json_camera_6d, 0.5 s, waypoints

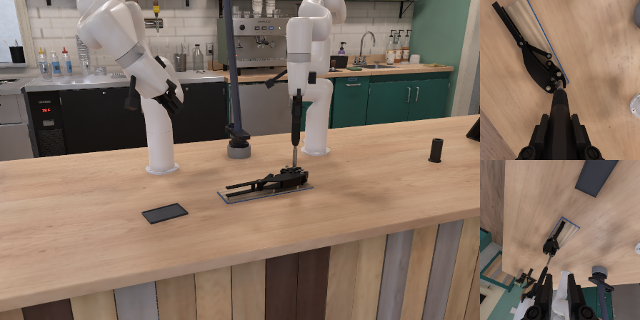R -185 -152 1033, 55 67 50, -72 7 69, 19. L 188 -169 1255, 1 95 32, 7 -32 94, 28. Camera 1268, -1 -95 -32
{"right": {"position": [-0.185, -0.152, 1.033], "rotation": [-0.424, 0.738, -0.525, -0.723, 0.074, 0.687], "gripper": 0.019}, "left": {"position": [0.188, -0.169, 1.255], "rotation": [-0.997, -0.015, 0.074, 0.074, -0.319, 0.945], "gripper": 0.028}}

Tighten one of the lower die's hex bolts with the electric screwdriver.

{"right": {"position": [-0.184, -0.152, 1.033], "rotation": [-0.423, 0.740, -0.523, -0.723, 0.073, 0.687], "gripper": 0.019}, "left": {"position": [0.188, -0.160, 1.258], "rotation": [-0.997, -0.016, 0.073, 0.074, -0.320, 0.945], "gripper": 0.012}}
